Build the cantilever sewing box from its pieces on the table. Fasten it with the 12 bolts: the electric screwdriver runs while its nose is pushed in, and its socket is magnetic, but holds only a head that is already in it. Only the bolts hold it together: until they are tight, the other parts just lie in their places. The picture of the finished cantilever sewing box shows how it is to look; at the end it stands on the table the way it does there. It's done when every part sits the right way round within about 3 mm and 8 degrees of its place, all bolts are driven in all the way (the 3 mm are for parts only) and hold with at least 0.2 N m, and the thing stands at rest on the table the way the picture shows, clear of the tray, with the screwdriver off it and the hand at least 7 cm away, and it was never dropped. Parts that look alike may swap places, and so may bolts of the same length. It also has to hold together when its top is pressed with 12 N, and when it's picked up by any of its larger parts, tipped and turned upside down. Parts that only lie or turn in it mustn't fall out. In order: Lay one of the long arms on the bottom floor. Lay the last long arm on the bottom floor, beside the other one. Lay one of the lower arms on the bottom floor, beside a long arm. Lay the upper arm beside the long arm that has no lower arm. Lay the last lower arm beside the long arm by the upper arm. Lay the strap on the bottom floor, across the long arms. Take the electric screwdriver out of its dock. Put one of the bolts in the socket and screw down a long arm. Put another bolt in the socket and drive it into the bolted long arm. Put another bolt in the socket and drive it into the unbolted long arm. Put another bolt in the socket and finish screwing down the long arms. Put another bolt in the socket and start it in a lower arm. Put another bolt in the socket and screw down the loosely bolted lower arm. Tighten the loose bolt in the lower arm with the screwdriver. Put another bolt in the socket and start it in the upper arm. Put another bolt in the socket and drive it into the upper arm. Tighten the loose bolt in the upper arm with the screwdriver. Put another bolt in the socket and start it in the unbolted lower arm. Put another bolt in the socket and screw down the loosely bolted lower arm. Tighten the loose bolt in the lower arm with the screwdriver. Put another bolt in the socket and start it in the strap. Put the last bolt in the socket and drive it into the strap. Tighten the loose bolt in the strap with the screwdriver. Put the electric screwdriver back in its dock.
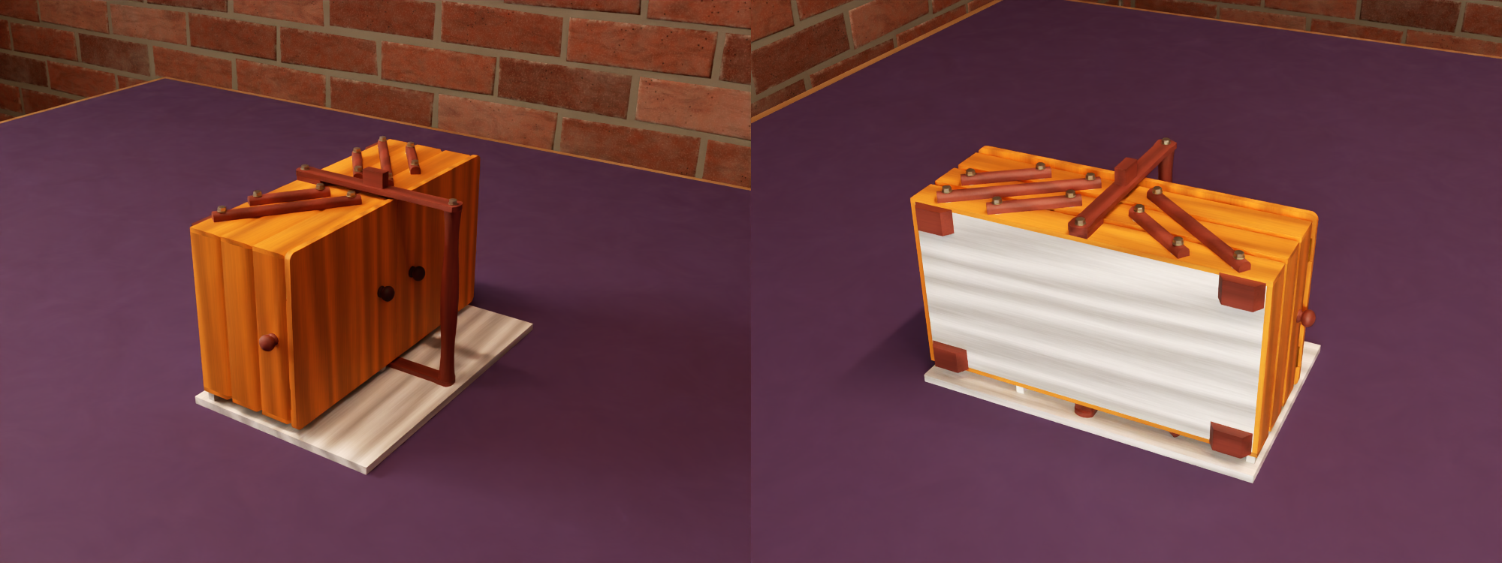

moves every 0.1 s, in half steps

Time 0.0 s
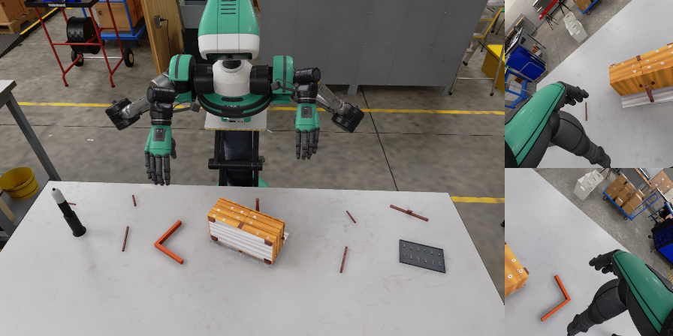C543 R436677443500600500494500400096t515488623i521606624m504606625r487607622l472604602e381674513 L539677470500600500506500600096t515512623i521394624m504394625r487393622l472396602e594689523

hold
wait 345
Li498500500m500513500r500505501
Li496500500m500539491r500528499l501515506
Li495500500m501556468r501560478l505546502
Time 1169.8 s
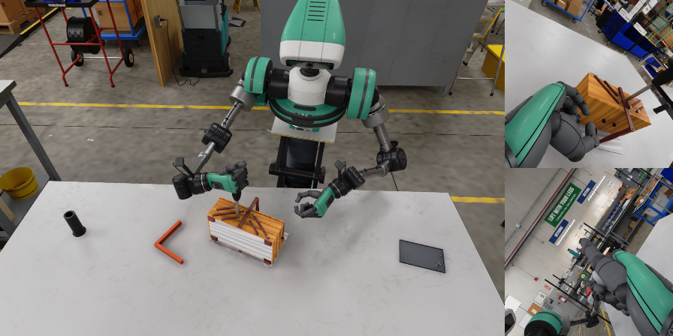C543 R497670441577480561559487421000t568595579i521533569m505530560r489528555l473535567e466702510 L535720440410536525520483597004t518467606i518439608m506457574r490460566l478461560e642730506

hold
hold
hold
hold
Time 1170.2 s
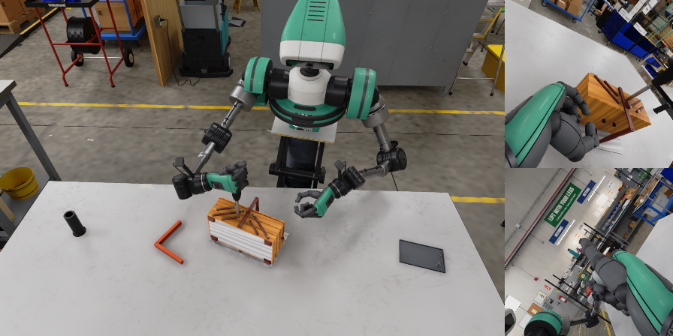C543 R497670441577480561559487421000t568595579i521533569m505530560r489528555l473535567e466702510 L535720440410536525520483597004t518467606i518439608m506457574r490460566l478461560e642730506

hold
hold
hold
hold
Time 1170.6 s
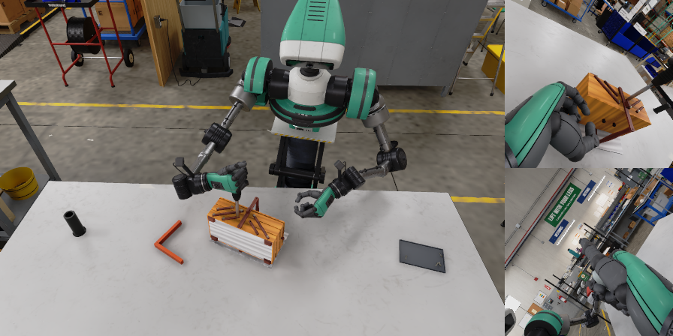C543 R497670441577480561559487421000t568595579i521533569m505530560r489528555l473535567e466702510 L535720440410536525520483597004t518467606i518439608m506457574r490460566l478461560e642730506

hold
hold
hold
hold
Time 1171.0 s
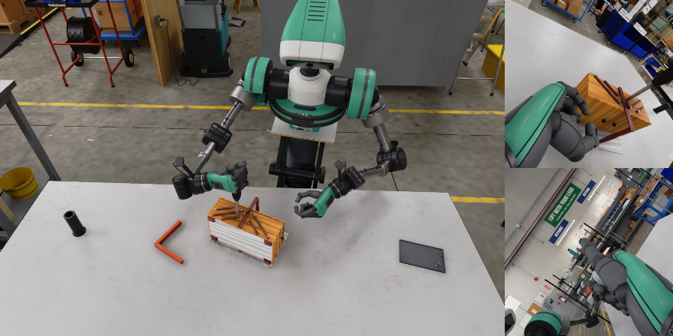C543 R497670441577480561559487421000t568595579i521533569m505530560r489528555l473535567e466702510 L535720440410536525520483597004t518467606i518439608m506457574r490460566l478461560e642730506

hold
hold
hold
hold
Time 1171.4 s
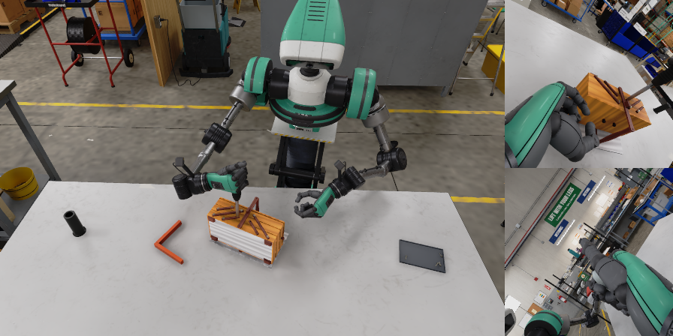C543 R497670441577480561559487421000t568595579i521533569m505530560r489528555l473535567e466702510 L535720440410536525520483597004t518467606i518439608m506457574r490460566l478461560e642730506

hold
hold
hold
hold
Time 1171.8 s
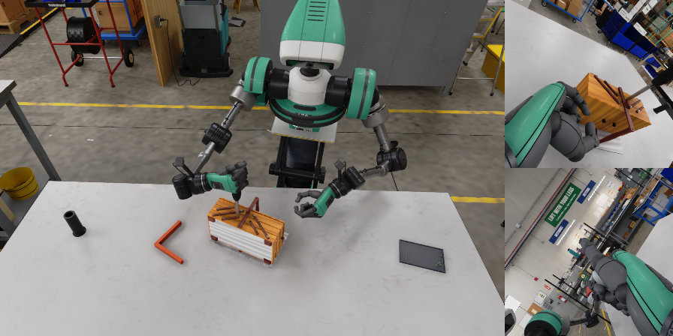C543 R497670441577480561559487421000t568595579i521533569m505530560r489528555l473535567e466702510 L535720440410536525520483597004t518467606i518439608m506457574r490460566l478461560e642730506

hold
hold
hold
hold
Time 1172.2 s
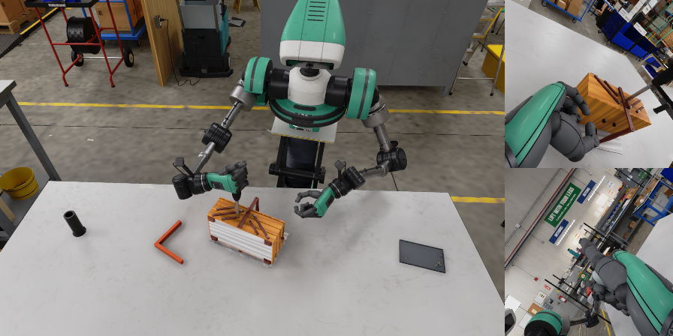C543 R497670441577480561559487421000t568595579i521533569m505530560r489528555l473535567e466702510 L535720440410536525520483597004t518467606i518439608m506457574r490460566l478461560e642730506

hold
hold
hold
hold
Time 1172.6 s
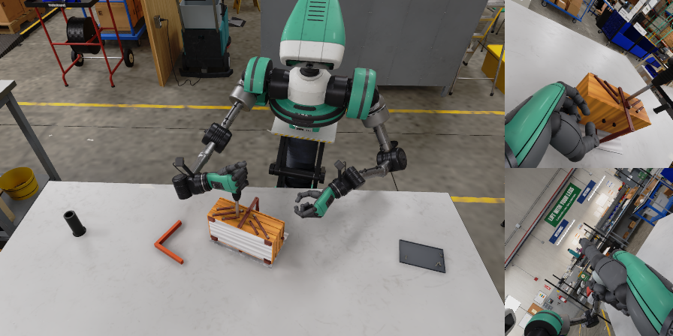C543 R497670441577480561559487421000t568595579i521533569m505530560r489528555l473535567e466702510 L535720440410536525520483597004t518467606i518439608m506457574r490460566l478461560e642730506

hold
hold
hold
hold
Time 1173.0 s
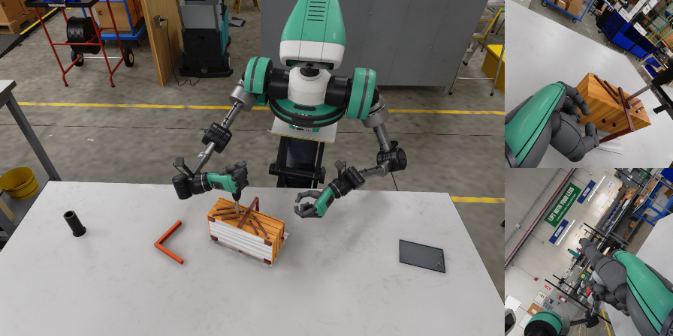C543 R497670441577480561559487421000t568595579i521533569m505530560r489528555l473535567e466702510 L535720440410536525520483597004t518467606i518439608m506457574r490460566l478461560e642730506

hold
hold
hold
hold
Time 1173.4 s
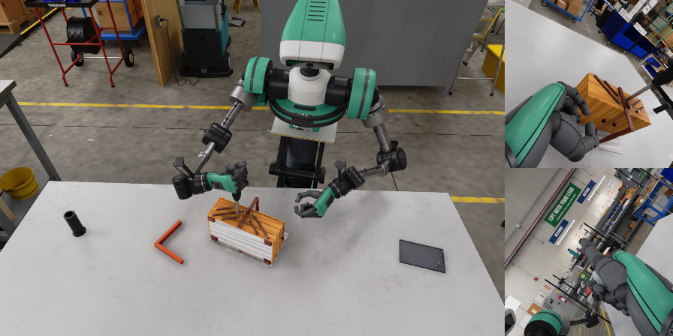C543 R497670441577480561559487421000t568595579i521533569m505530560r489528555l473535567e466702510 L535720440410536525520483597004t518467606i518439608m506457574r490460566l478461560e642730506

hold
hold
hold
hold
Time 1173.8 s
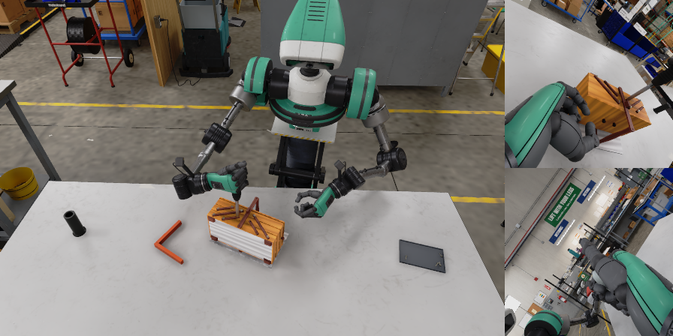C543 R497670441577480561559487421000t568595579i521533569m505530560r489528555l473535567e466702510 L535720440410536525520483597004t518467606i518439608m506457574r490460566l478461560e642730506

hold
hold
hold
hold
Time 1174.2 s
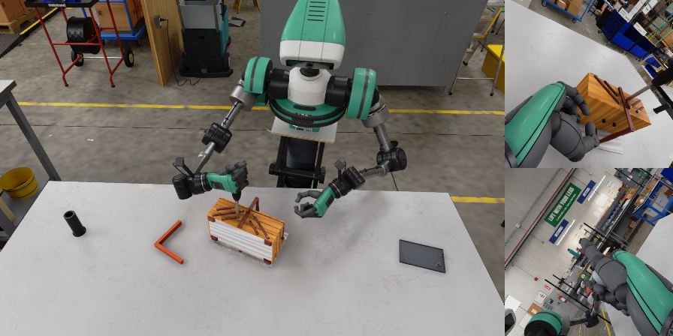C543 R497670441577480561559487421000t568595579i521533569m505530560r489528555l473535567e466702510 L535720440410536525520483597004t518467606i518439608m506457574r490460566l478461560e642730506

hold
hold
hold
hold
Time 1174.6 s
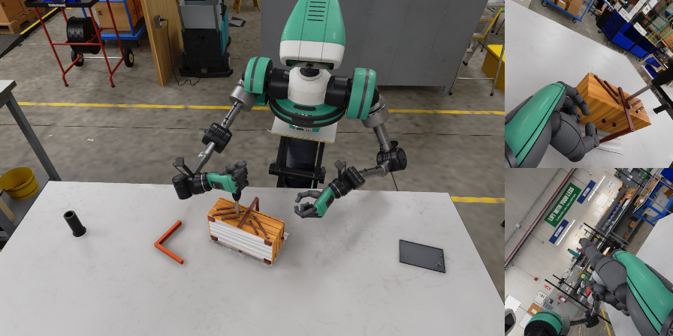C543 R497670441577480561559487421000t568595579i521533569m505530560r489528555l473535567e466702510 L535720440410536525520483597004t518467606i518439608m506457574r490460566l478461560e642730506

hold
hold
hold
hold
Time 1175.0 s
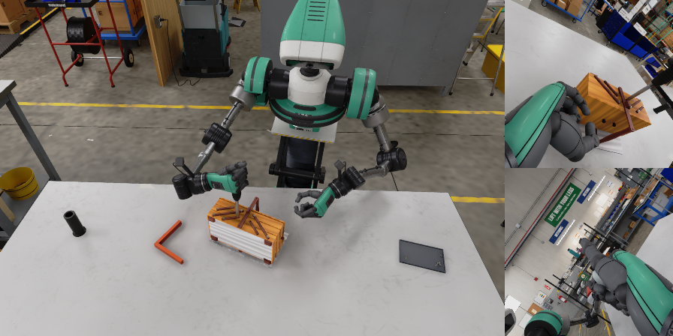C543 R497670441577480561559487421000t568595579i521533569m505530560r489528555l473535567e466702510 L535720440410536525520483597004t518467606i518439608m506457574r490460566l478461560e642730506

hold
hold
hold
hold
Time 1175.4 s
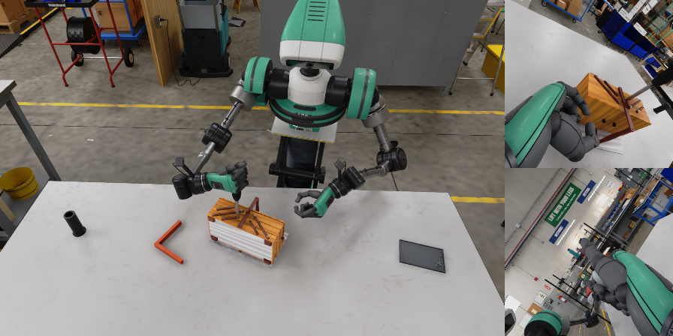C543 R497670441577480561559487421000t568595579i521533569m505530560r489528555l473535567e466702510 L535720440410536525520483597004t518467606i518439608m506457574r490460566l478461560e642730506

hold
hold
hold
hold
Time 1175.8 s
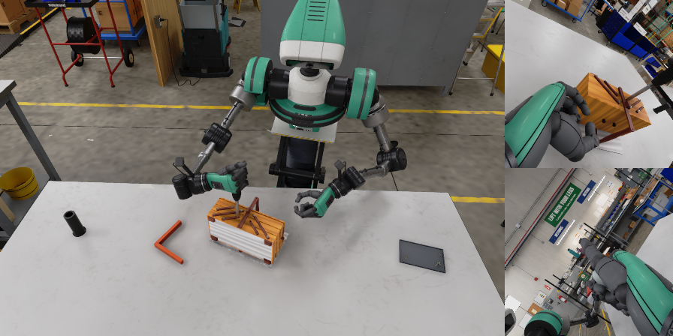C543 R497670441577480561559487421000t568595579i521533569m505530560r489528555l473535567e466702510 L535720440410536525520483597004t518467606i518439608m506457574r490460566l478461560e642730506

hold
hold
hold
hold
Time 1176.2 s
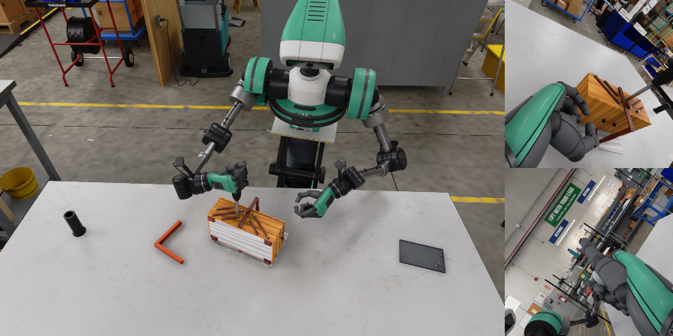C543 R497670441577480561559487421000t568595579i521533569m505530560r489528555l473535567e466702510 L535720440410536525520483597004t518467606i518439608m506457574r490460566l478461560e642730506

hold
hold
hold
hold
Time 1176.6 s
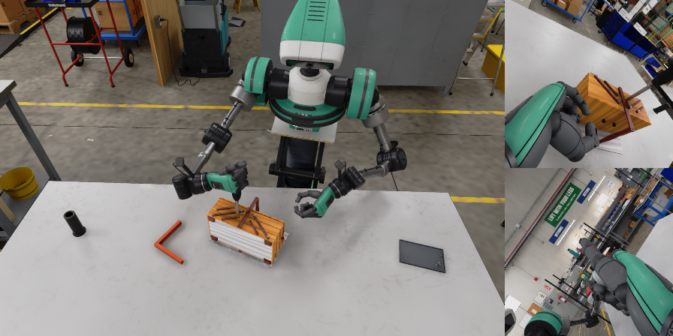C543 R497670441577480561559487421000t568595579i521533569m505530560r489528555l473535567e466702510 L535720440410536525520483597004t518467606i518439608m506457574r490460566l478461560e642730506

hold
hold
hold
hold
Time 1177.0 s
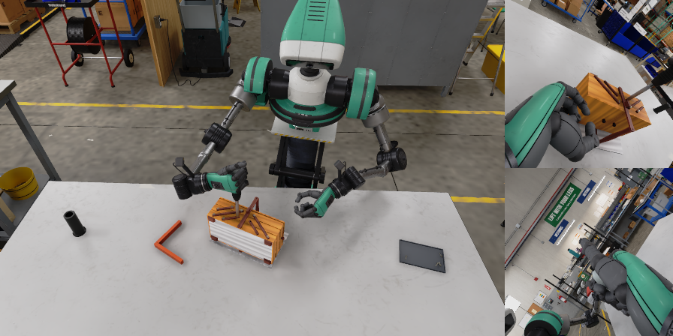C543 R497670441577480561559487421000t568595579i521533569m505530560r489528555l473535567e466702510 L535720440410536525520483597004t518467606i518439608m506457574r490460566l478461560e642730506

hold
hold
hold
hold
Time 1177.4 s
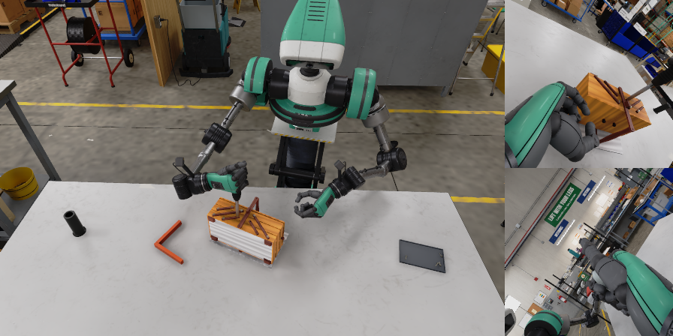C543 R497670441577480561559487421000t568595579i521533569m505530560r489528555l473535567e466702510 L535720440410536525520483597004t518467606i518439608m506457574r490460566l478461560e642730506

hold
hold
hold
hold
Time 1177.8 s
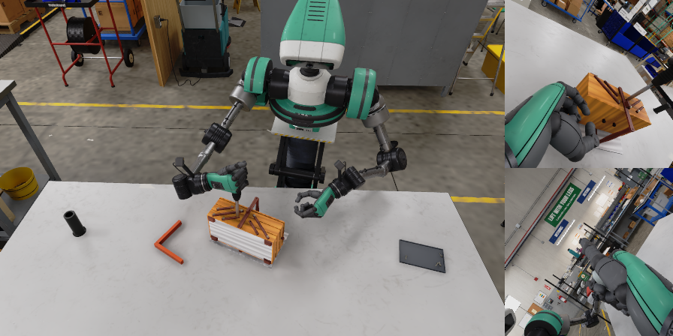C543 R497670441577480561559487421000t568595579i521533569m505530560r489528555l473535567e466702510 L535720440410536525520483597004t518467606i518439608m506457574r490460566l478461560e642730506

hold
hold
hold
hold
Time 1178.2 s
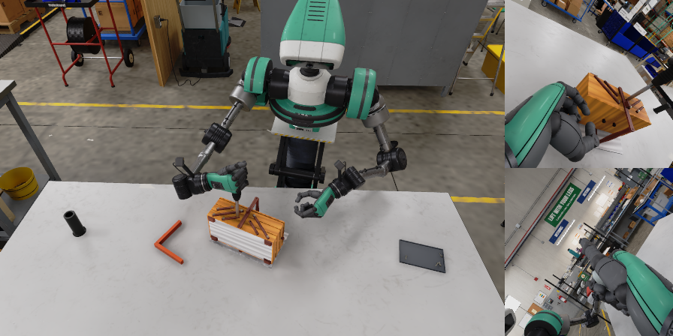C543 R497670441577480561559487421000t568595579i521533569m505530560r489528555l473535567e466702510 L535720440410536525520483597004t518467606i518439608m506457574r490460566l478461560e642730506

hold
hold
hold
hold
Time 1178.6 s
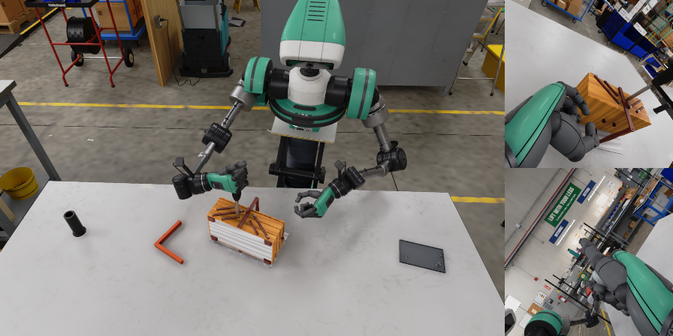C543 R497670441577480561559487421000t568595579i521533569m505530560r489528555l473535567e466702510 L535720440410536525520483597004t518467606i518439608m506457574r490460566l478461560e642730506

hold
hold
hold
Lt500504506i498494507
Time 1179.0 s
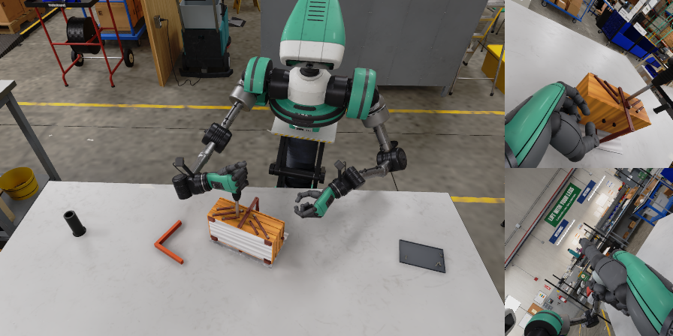C543 R497670441577480561559487421000t568595579i521533569m505530560r489528555l473535567e466702510 L535720440410536525520483597004t518467606i518439608m506457574r490460566l478461560e642730506

Lt500517515i497480516
Lt500531517i497465515
Lt498535511i499465507
Lt499527502i500480500
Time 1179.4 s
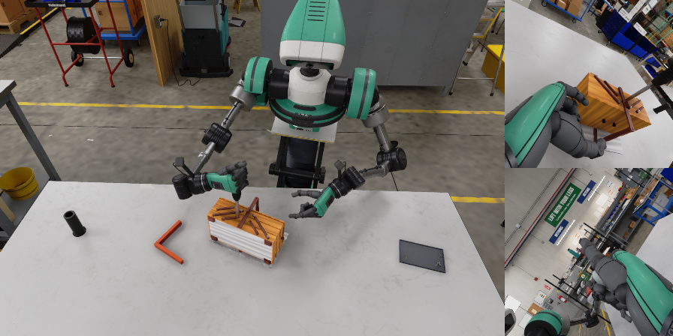C543 R497670441577480561559487421000t568595579i521533569m505530560r489528555l473535567e466702510 L535720440410536525520483597052t517497625i515403625m506457574r490460566l478461560e642730506

Lt498514498i501491498
Lt498507498i500497499
Lt499503499
Li500499500
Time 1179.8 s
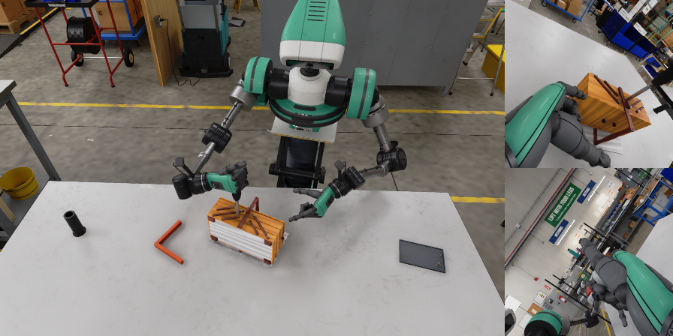C543 R497670441577480561559487421000t568595579i521533569m505530560r489528555l473535567e466702510 L535720440410536525520483597072t515512623i515395624m506457574r490460566l478461560e642730506

hold
hold
hold
hold
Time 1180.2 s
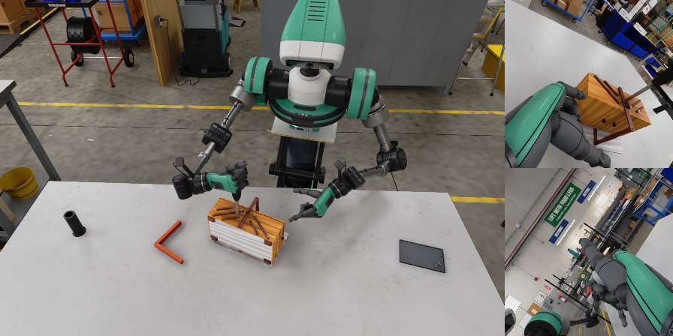C543 R497670441577480561559487421000t568595579i521533569m505530560r489528555l473535567e466702510 L535720440410536525520483597072t515512623i515394624m506457574r490460566l478461560e642730506

hold
hold
R499506498 L510496496
R500502500 L521492492t500496502i500502501
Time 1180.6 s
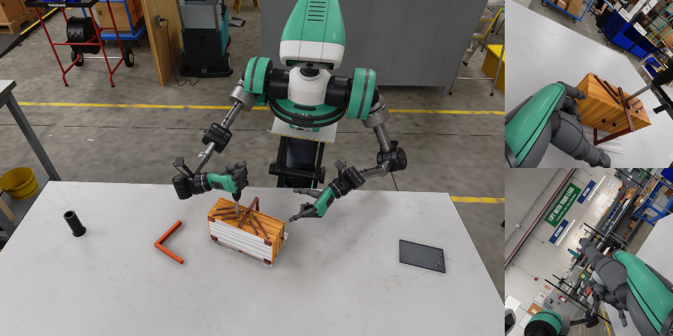C543 R497670441577479561559487421000t568595579i521533569m505530560r489528555l473535567e466702510 L535719440410536525520483597072t515512623i515394624m506457574r490460566l478461560e642730506

R500500500 L534492483500496496500t500494502
R500498500 L542496477500490493500t500486503i500508502m500500499r500500499l500500499
R500492500 L540500473500486493500t500474503i500521504m500500497r500500497l501500497
R500488500 L539504471499484491500t501465499i501531503m500500497
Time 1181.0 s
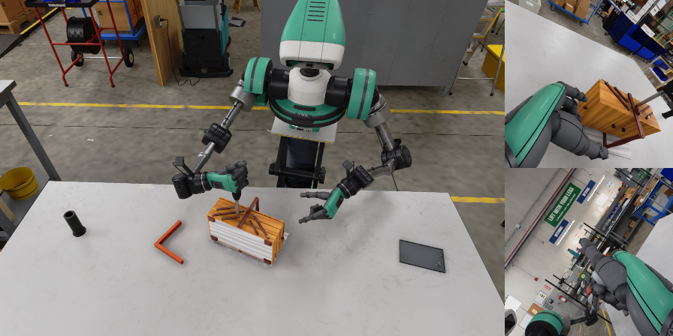C543 R497669441577479561559488421000t568595579i521533569m505530560r489528555l473535567e466702511 L543719435410539520514483598052t515497626i515405626m506457573r490460564l479461558e646728506

R500484500 L537504472501484490500t502462495i502537500m500500497r500500497l501499497
R501486502 L537504472501482490500t502469491i502532496m500500497r500500497l501500497
R502484503 L536506471498482489500t499520500i499486498m500500502r500500502l500500502
R507480503501502502500 L534506472498482489500t498514503i498488499m500500505r500499504l500501503
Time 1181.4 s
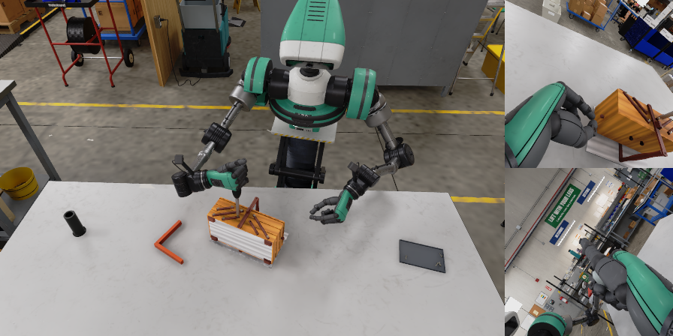C543 R498666441577478561559488420000t568595579i521533569m505530560r489528555l473535567e465701510 L550720430411544510502482598000t517460621i517442626m506457569r490460561l479461555e649726507

R528478507501504502500 L534506472501484490500i498492499m500501503
R553480514500508500500 L534506472501484490500t500499500i500503499m500500502r500500502l500500502
R575480519500510500500 L536504471498482489500t500504500i500498500
R585480523500512500500e502540529 L539504471498482489500t500499500i500502500
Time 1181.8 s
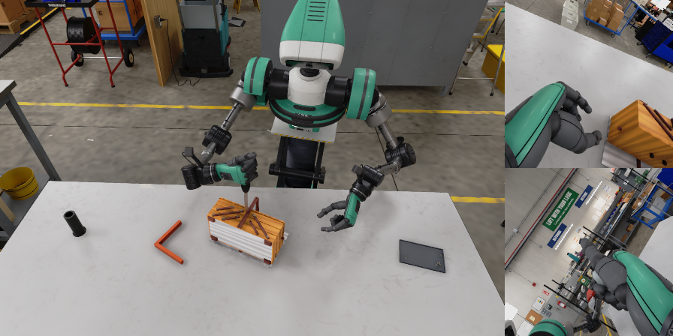C543 R507662443579478557555488418000t568595579i521533569m505530560r489528555l473535567e466707514 L558722422414552498487483598021t515478625i515428626m506457574r490459566l479461559e650725507

R590478524500512500500 L537506472499482491500
R590478524500512500500 L537508472501482490500t500496500i500503500
R590480524500512500500 L540508473501482490500t500494500i500506500
R591478522500514500500 L547504469500480488500t500494500i500508500
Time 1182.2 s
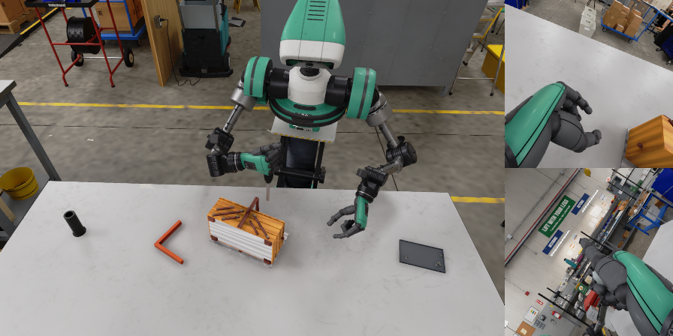C543 R526658447584478550549488413000t568595579i521533569m505530560r489528555l473535567e467714518 L567723416419558487474484595016t515475625i515431626m506457574r490460566l479461560e650724507

R589478523500514500500 L554506466502476487500t500494500i500506500
R588478525498512501500 L562508467502474485500t500495500i500506500
R582478522499512503500e503504501 L574510468504470483500t500495500i501506500
R573482519501510502500 L586510468506466482500t500495500i501506500
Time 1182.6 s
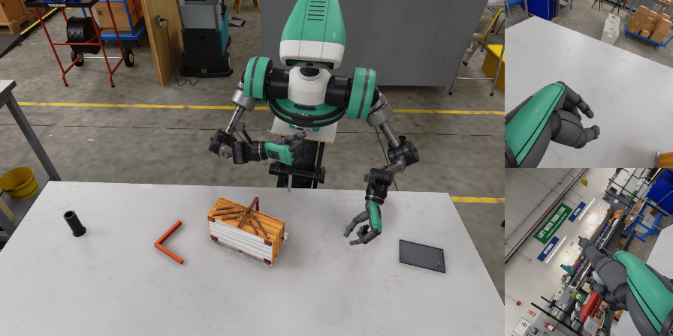C543 R542654451587478544542488410000t568595579i521533569m505530560r488528555l473535567e470717519 L578725409427565476458486590006t515468625i515438626m506457574r490460566l479461560e652723506

R550492512500508500500 L592512474509464480500t500495500i501507500
R528502507 L594512482510466482500t500494500i500506500e518482498
R511504503 L595512486510466482500t500494499i501506499
L595512486510466482500t500494499
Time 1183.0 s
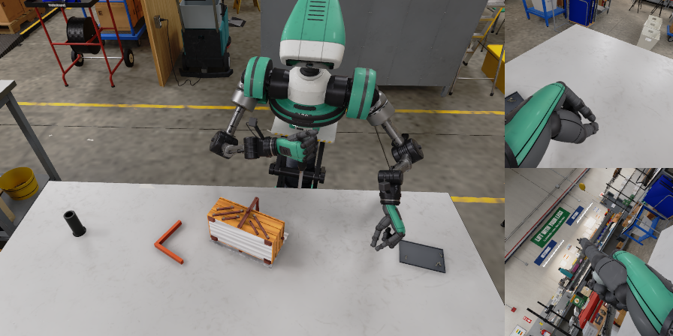C543 R551653453589477540538488408000t568595579i521533569m505530560r488528555l473535567e471718519 L600728403446576463433488573000t515461625i516447626m506457574r490460566l479461560e655720506

L594512489511464484500t501491497i502511496m500500499l500500499
L595514491514464484500t502477490i504525489m500500497r500500497l500500498
L595518498514464484500t505464479i508538477l500500497e512484493
L595520505516462483500t506459474i509542470m500500497r500500497l501500497
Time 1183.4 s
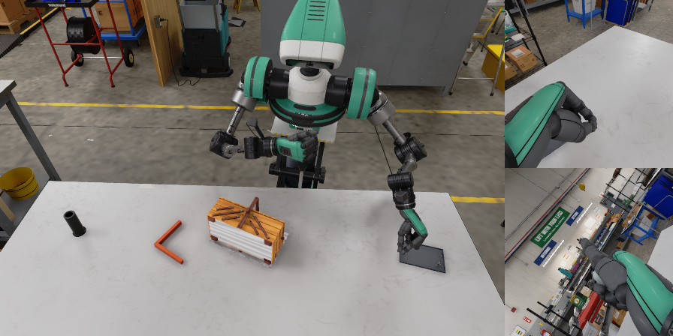C543 R552653453589477539538488408000t568595579i521533569m505530560r488528555l473535567e471718519 L621732401465584459416490553000t514458624i517450625m506457572r490460564l479461558e657717505

L594522515517460485500m500500497r500500497
L589522523520460487500m500500497r500500497l501499498
L589528530521460489500t509485494i503515492m500500497r500500497l500500498
L589530534521458489500t511475484i504517486m500500497r500500497l500500498e509488499
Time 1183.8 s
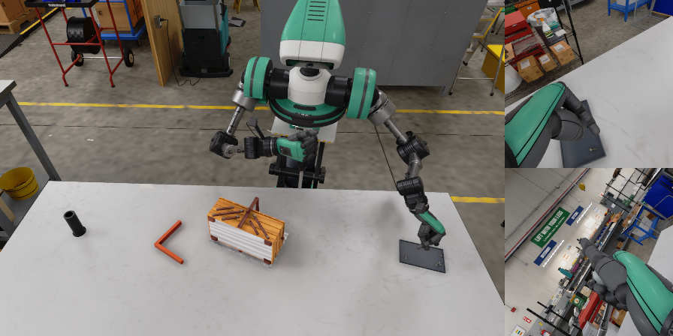C543 R552653453589477539538488408000t568595579i521533569m505530560r488528555l473535567e471718519 L641737406484592464404493526000t509444616i521473614m506455569r490460560l479460555e659716505

L589532537521458489500t509485494i501504498m500500497l500500498
L583530536523460491500t508491497i500501500r500499499l500499499
L574532532521464492500t509483491i502510492m500501498
L561534526516470492500t507500501i499496502r499498500l500499500
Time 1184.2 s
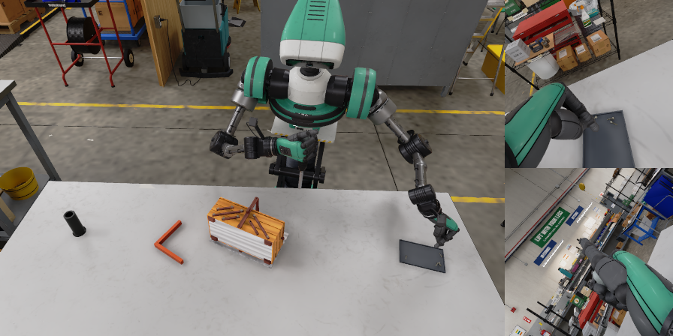C543 R552653453589477539538488408000t568595579i521533569m505530560r488528555l473535567e471717519 L659744413498597475400498497000t509443617i520468617m506453568r490459558l479460553e660714504

L536534516509482495500t507502502i499494503m500502499r499499501l500500501
L513530506503494498500t507503503i499492504m500503500
L501520502t507507504i498489505r500501502l500500502
Lt507511505i497484506m500502502r500501503l500501503
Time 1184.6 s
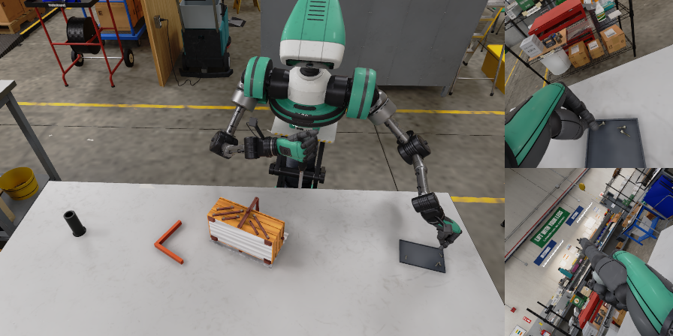C543 R552653453589477539538488408000t568595579i521533569m505530560r488528555l473535567e471717519 L664750416502598479401500489000t508447620i519464619m506455569r490459560l478460554e659715505

Lt512469479i506525479m501501499r500500501l500500501
Lm501500497r500499498l500499498
Li506525481m500500497l501499498
Lt512473482i504518485m500500497r500499497l501499498
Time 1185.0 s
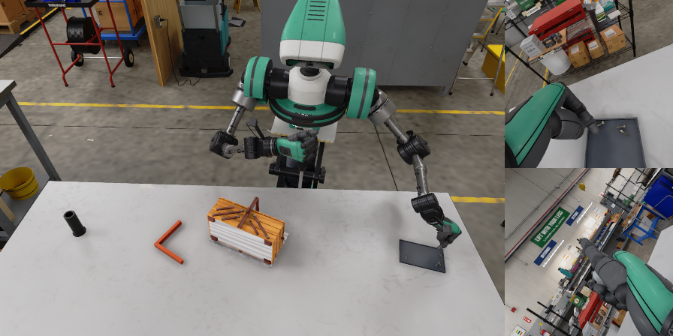C543 R552653453589477540538488408000t568595579i521533569m505530560r488528555l473535567e471717519 L664750416502598479401500489000t508443617i521472614m506454568r490458560l478459554e659715505

Lt507504504i497485510m500501499l500499498
Lt507504504i497487508m500502500r500500499l500500499
Lt507509506i497482510m500503500r500501502l500501502
Lt506514506i497481509m500503502r500501504l501502504
